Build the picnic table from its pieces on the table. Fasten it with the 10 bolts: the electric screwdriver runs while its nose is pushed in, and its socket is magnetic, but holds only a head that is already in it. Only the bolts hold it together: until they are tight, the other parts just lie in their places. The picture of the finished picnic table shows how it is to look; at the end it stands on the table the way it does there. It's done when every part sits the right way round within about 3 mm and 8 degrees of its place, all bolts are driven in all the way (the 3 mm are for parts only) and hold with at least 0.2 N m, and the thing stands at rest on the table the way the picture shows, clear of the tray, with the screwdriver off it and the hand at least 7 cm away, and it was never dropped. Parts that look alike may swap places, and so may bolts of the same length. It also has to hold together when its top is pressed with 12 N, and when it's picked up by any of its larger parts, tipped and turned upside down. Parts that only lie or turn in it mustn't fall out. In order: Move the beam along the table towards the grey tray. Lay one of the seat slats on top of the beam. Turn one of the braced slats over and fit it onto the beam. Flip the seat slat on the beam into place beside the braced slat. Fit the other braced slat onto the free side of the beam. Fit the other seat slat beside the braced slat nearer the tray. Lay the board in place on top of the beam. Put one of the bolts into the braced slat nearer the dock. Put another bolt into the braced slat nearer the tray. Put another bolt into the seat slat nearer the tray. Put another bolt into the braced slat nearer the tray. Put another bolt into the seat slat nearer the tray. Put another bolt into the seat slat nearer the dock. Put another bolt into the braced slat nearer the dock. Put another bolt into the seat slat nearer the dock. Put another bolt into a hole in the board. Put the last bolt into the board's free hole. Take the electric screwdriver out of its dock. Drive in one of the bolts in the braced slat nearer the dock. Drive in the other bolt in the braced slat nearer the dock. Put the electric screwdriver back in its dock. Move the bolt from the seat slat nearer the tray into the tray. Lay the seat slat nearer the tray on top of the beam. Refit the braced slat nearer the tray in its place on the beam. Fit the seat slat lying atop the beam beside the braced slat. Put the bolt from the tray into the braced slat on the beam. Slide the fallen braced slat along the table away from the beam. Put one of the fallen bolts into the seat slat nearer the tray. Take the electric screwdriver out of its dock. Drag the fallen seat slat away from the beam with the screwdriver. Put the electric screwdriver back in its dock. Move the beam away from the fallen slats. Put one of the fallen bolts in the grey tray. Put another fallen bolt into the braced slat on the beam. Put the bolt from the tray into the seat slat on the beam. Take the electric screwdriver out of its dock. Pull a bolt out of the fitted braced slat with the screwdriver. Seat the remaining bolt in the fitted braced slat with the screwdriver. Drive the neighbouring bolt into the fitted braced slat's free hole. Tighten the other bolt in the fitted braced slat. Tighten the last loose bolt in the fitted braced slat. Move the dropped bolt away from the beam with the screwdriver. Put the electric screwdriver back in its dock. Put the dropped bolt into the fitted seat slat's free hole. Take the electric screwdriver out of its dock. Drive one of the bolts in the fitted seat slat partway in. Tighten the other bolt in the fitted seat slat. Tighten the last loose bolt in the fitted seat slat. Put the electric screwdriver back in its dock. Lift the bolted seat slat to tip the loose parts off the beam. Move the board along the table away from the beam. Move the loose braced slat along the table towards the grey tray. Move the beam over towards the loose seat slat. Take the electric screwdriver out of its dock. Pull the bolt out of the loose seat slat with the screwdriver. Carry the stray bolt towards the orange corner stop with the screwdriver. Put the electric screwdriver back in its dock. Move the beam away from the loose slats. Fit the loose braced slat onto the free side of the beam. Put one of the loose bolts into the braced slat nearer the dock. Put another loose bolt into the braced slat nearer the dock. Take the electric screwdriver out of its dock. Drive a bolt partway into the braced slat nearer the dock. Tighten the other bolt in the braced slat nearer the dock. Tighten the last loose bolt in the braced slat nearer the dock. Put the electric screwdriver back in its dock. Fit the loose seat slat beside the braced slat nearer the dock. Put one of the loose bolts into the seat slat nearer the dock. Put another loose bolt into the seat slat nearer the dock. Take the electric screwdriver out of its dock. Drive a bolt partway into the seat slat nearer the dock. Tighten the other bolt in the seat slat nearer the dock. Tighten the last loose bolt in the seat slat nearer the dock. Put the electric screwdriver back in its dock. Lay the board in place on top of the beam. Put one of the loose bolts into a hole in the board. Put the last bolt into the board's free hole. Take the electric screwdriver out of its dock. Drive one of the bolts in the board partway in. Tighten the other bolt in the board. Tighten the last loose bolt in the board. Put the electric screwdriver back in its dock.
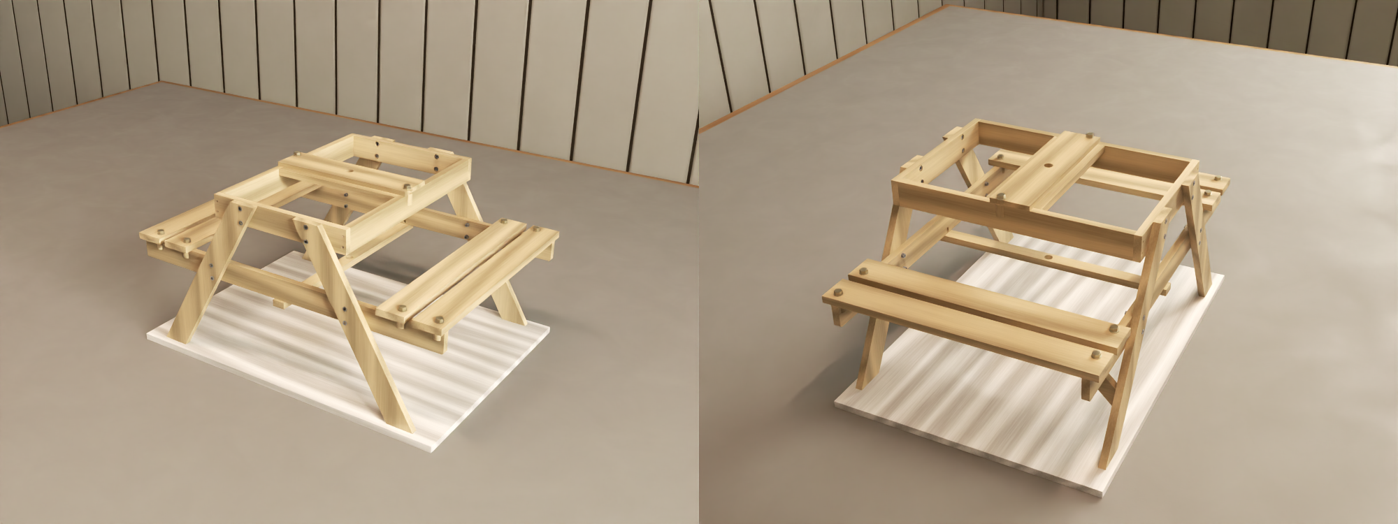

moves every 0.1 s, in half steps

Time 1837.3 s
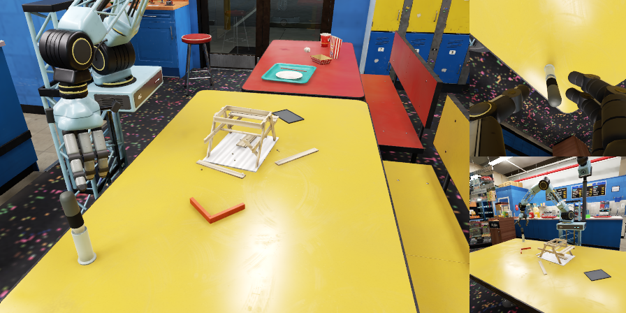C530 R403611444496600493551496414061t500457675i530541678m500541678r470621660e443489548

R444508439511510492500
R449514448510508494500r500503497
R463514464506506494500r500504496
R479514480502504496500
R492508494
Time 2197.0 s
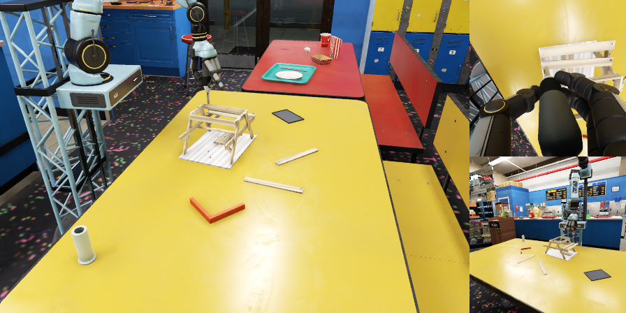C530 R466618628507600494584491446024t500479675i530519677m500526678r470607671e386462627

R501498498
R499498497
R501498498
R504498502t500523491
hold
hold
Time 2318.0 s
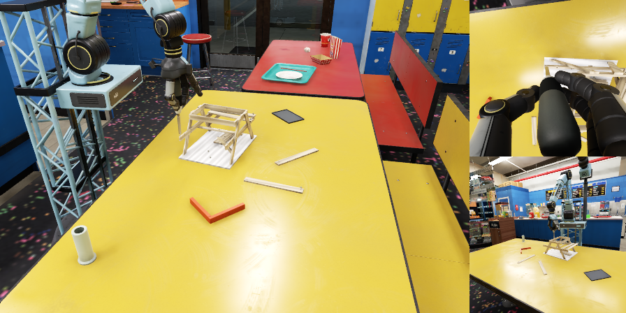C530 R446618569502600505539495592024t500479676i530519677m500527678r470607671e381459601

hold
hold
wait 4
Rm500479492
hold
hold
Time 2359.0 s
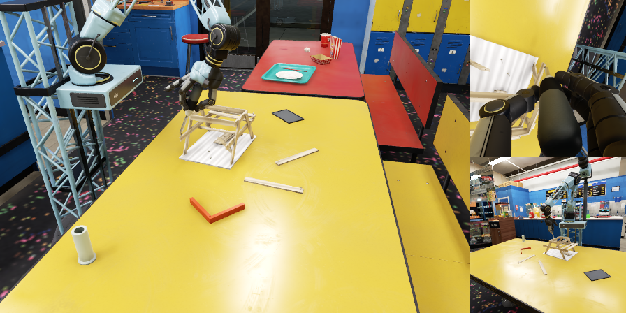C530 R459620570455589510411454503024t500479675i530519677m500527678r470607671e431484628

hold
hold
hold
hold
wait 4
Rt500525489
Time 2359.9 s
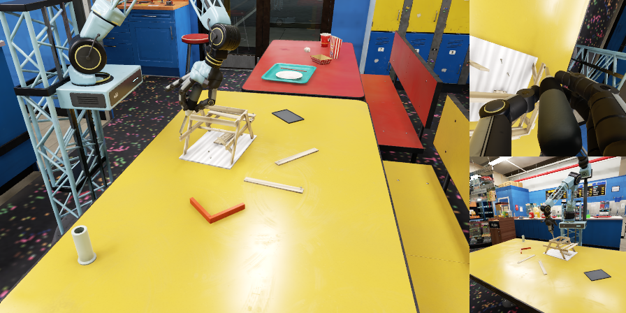C530 R459620570455589510411454503024t500479675i530519677m500527678r470607671e431484628

hold
hold
hold
hold
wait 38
R500494500
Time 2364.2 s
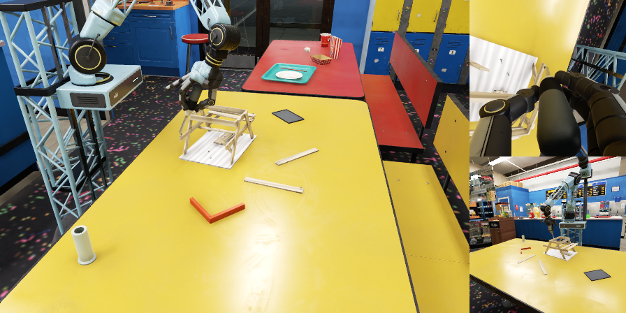C530 R459620570455589510411454503024t500479675i530519677m500527678r470607671e431484628

R500488500
R500482500
R500480500
R502480501500498500500
R506484506503490499500
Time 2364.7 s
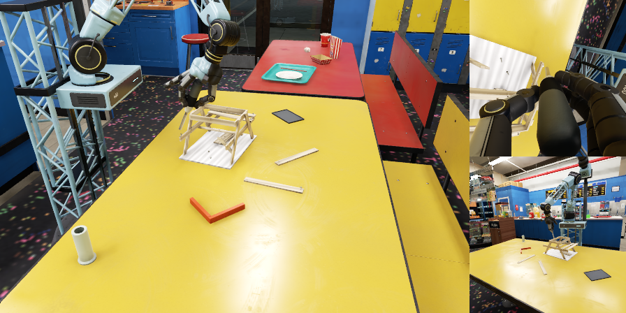C530 R459617570455589510411454503024t500479675i530519677m500527678r470607671e428482628

R515484510504480497500
R525480518506468497500
R534474525507456495500
R540470531510446494500
R544470533511440492500
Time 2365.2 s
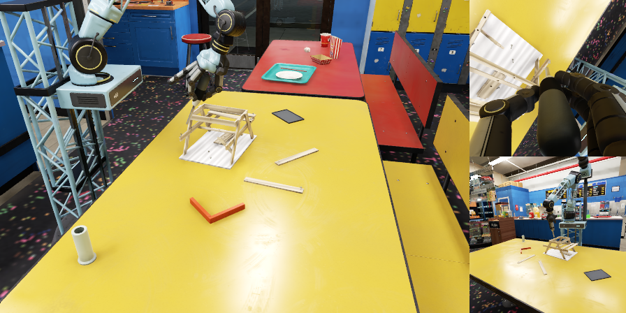C530 R465611574456590502413458475024t500479675i530519677m500527678r470607671e422478629

R545474531511438492500
R543476530511440492500
R545478531513440493500
R545480531513440493500
R545484531511440492500
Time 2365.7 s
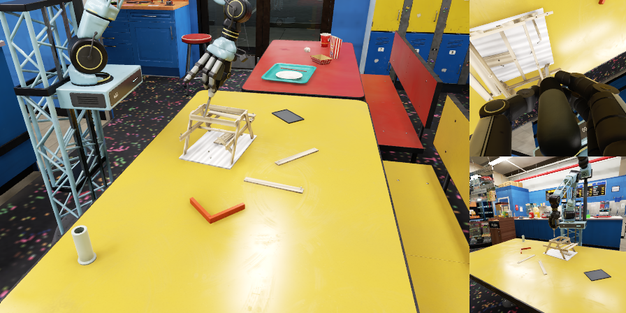C530 R477605582464593489440469426024t500479675i530519677m500527678r470607671e416474629

R544486533511440492500
R544488533512440490500
R543490530512440490500
R542490527511440492500
R543492525511440492500
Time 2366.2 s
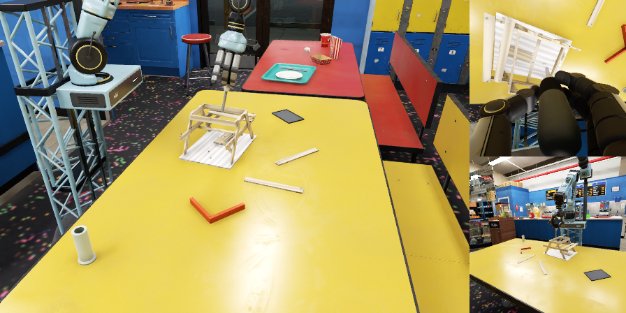C530 R491602591481597483495482402024t500479675i530519677m500527678r470607671e411471627

R545496526514440491500
R544498528514440491500
R543500525512440490500
R545504526511440492500
R545512526513440493500
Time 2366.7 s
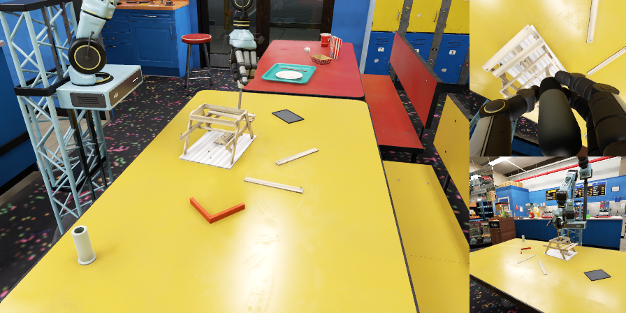C530 R503603599496599487549491414024t500479675i530519677m500527678r470607671e411470622

R542524527514444491500
R538532523511448492500
R529534518508458493500
R520536513507472495500
R511528506506486497500
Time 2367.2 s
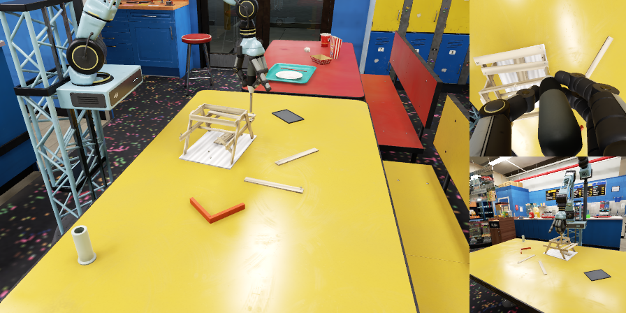C530 R512611605504600496580494441024t500479675i530519677m500527678r470607671e418473617

R502516501504494497500
R498508499
hold
hold
R500498500
hold
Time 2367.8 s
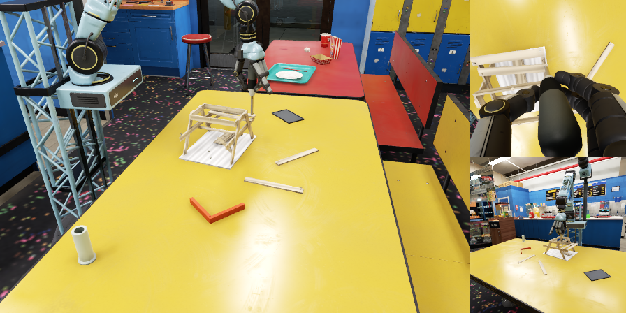C530 R513614605505600498583494444024t500479675i530519677m500527678r470607671e419474617

hold
hold
hold
hold
hold
hold
hold
hold
hold
hold
hold
hold
hold
hold
hold
hold
hold
Ri500480492
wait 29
R497504501
R493512501
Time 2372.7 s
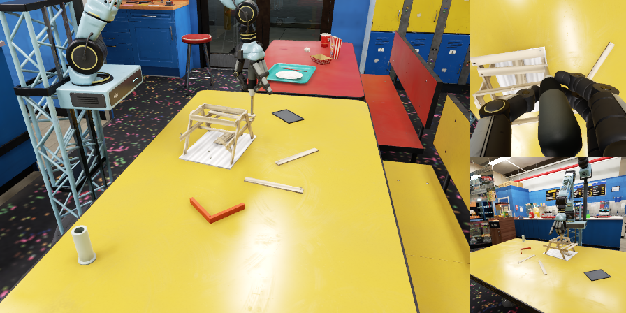C530 R513615605505600498583494444024t500479675i530519677m500527678r470607671e419474617

R493516501
R497514501
R500508500
hold
hold
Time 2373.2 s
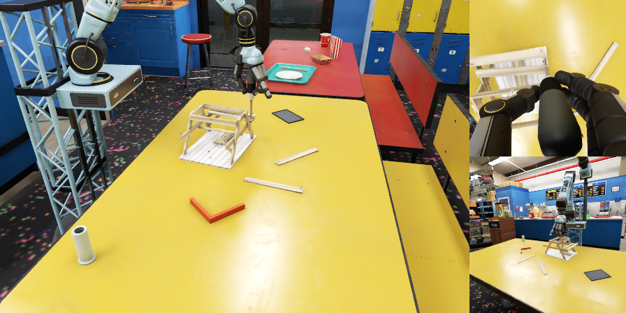C530 R512618605505600498583494444024t500479675i530519677m500527678r470607671e421475617

hold
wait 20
R500500500
R500502500
R498502499
R498500499500482500500t500524489
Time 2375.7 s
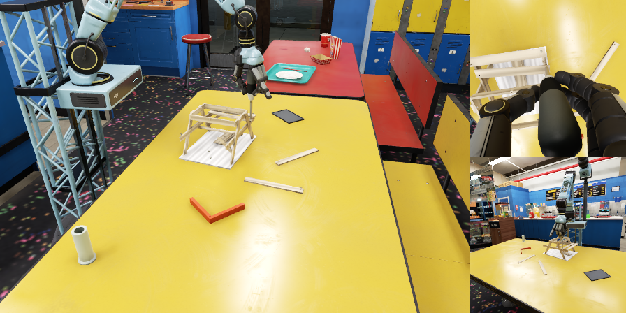C530 R512619605505600498584494445024t500479675i530519677m500527678r470607671e421475617

R502500496500450500500
R507498495500428500500
R508496493500420500500
hold
R496498500501518498500
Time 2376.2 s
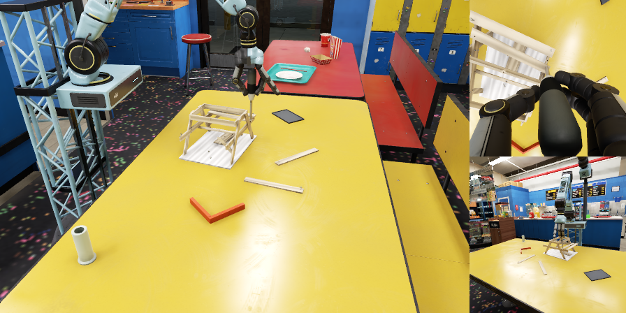C530 R514619604506600501599494491024t500479675i530519677m500527678r470607671e422475609

R493500505501562498500
R493498505500574500500
R495498504500576500500
R494496506500576500500
R495496509500574500500
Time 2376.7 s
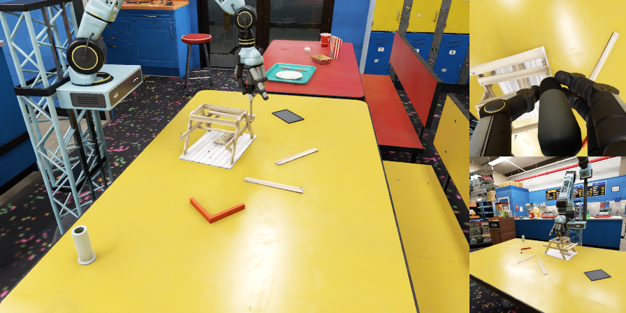C530 R512619606505600497570494429024t500479675i530519677m500527678r470607671e421475618

R496498507500574500500
hold
R501498498500484500500
R503496495500442500500
R502496492500430500500
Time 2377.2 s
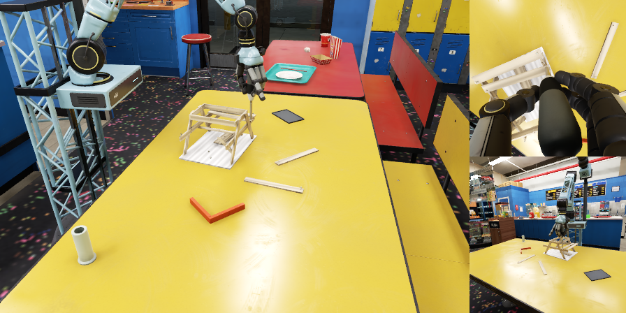C530 R512619606504600497566495425024t500479675i530519677m500527678r470607671e421476620

R503498495500446500500
R502498496501474498500
hold
R497496501
hold
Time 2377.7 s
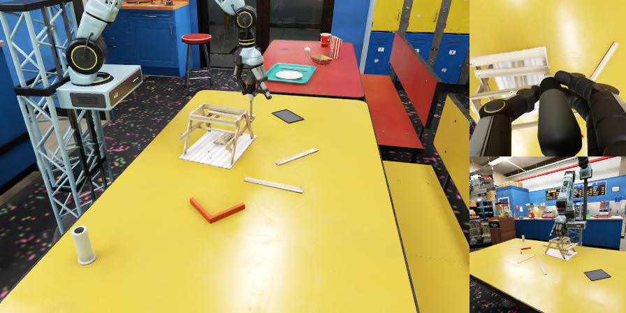C530 R512619605506600498583494444024t500479675i530519677m500527678r470607671e421475616

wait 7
Ri500480491
hold
hold
hold
hold
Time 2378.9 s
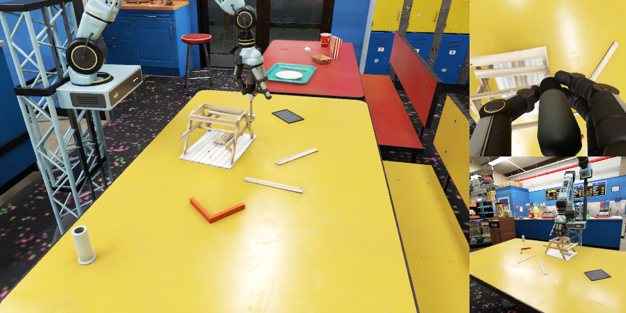C530 R512619605506600498583494444024t500479675i530519677m500527678r470607671e421475616

hold
hold
hold
hold
hold
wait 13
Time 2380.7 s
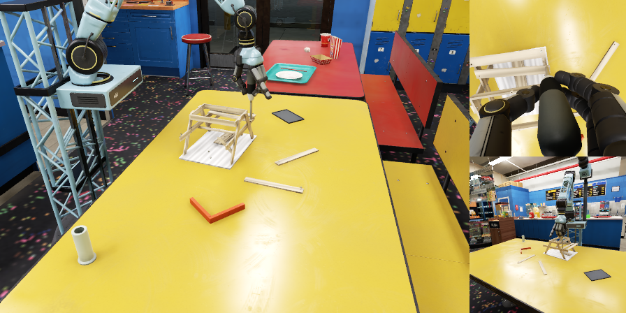C530 R512619605506600498583494444024t500479675i530519677m500527678r470607671e421475616

hold
hold
hold
hold
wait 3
R500498500
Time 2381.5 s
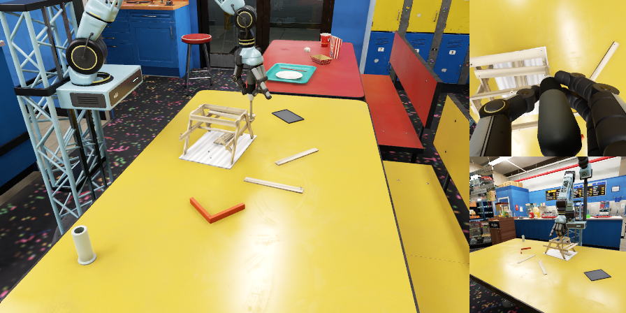C530 R512619605506600498583494444024t500479675i530519677m500527678r470607671e421475616

R500500500
hold
hold
R500494500
R500492500
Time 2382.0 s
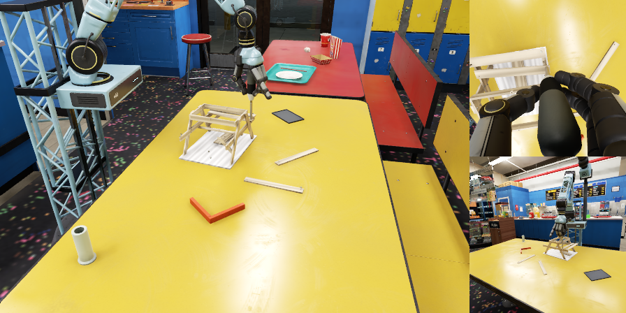C530 R512619605506600498583494444024t500479675i530519677m500527678r470607671e421475616

R500490500
R500490500
R500488500
R500490500
R501494503
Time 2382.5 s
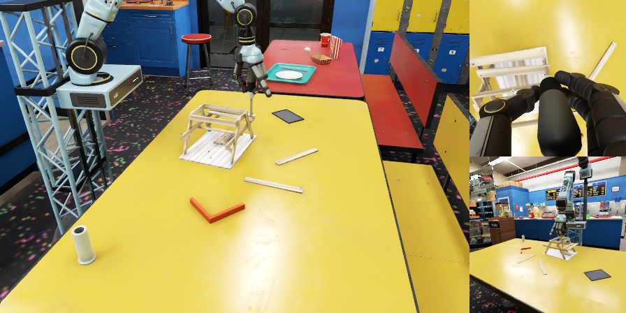C530 R512617606506600498583494444024t500479675i530519677m500527678r470607671e420475616

R502498505
R502498505
R500496504
R497498505
R499498506
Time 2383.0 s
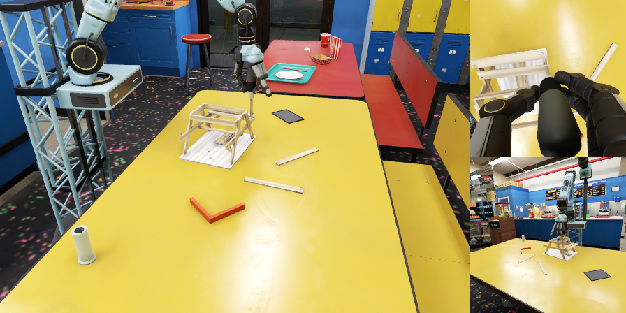C530 R512617607506600498583494444024t500479675i530519677m500527678r470607671e420475617

R499498506
R500498504
R500498504
R502498505
R501498507
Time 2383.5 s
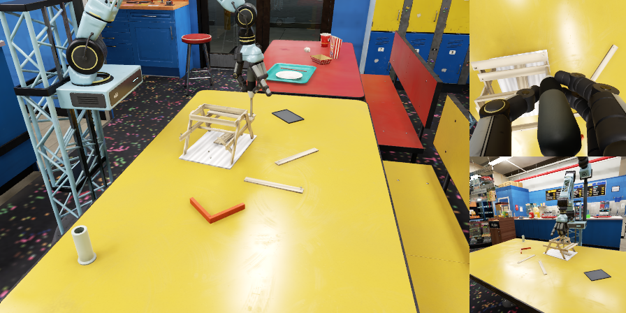C530 R513618609506600498582494444024t500479675i530519677m500527678r470607671e420475617

R501498507
R501498507
hold
hold
R500496500
hold
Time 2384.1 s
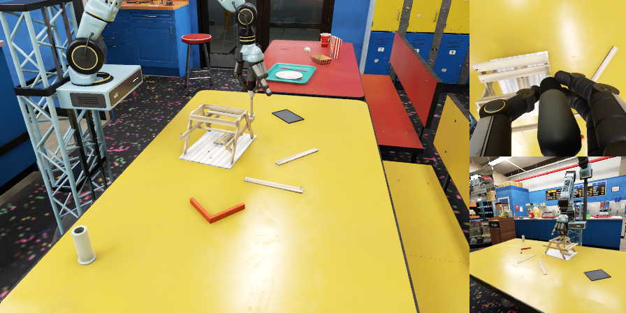C530 R513618610506600498583494444024t500479675i530519677m500527678r470607671e420475618

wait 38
R499498502
R497498501
R497498501
R497496501
Ri500480492
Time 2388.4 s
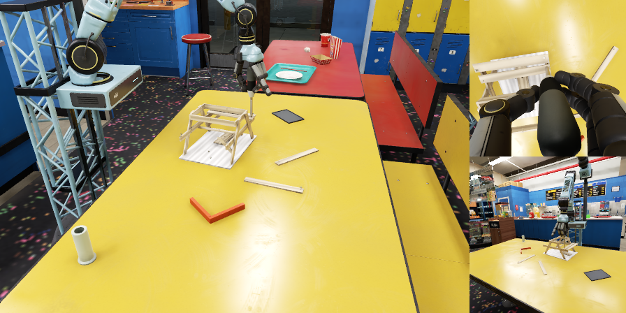C530 R513618610506600498583494444024t500479675i530519677m500527678r470607671e420475618

hold
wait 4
R501498498
hold
hold
hold
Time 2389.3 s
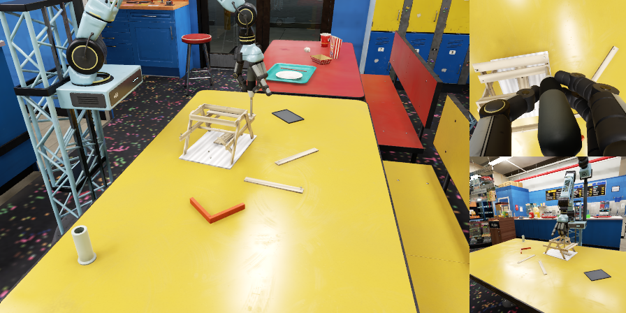C530 R513618610506600498583494444024t500479675i530519677m500527678r470607671e420475618

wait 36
Rm500479492
hold
hold
hold
hold
hold
hold
hold
hold
hold
hold
hold
hold
hold
hold
R500498500
hold
R500500500
hold
R500502500
hold
